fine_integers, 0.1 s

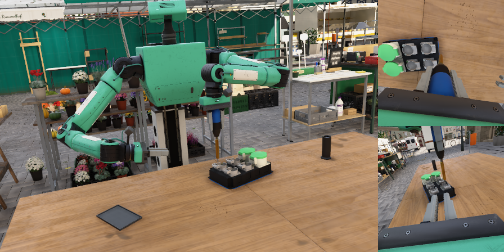R 529 -189 181, 9 98 -16, 100 -9 -1, 13. L 563 19 260, 2 0 -100, 0 -100 0, 36. Base. Camera 1671 -445 600, -92 29 -27, 32 94 -7
52887,-18897,18102,-13970,-12695,-11872,1274,56253,1890,25969,31409,35,331,3579,0,0,0

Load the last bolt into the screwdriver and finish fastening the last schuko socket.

52888,-18840,18078,-13956,-12686,-11871,1274,57084,6731,24490,31459,29,415,0,-2,-12,-1
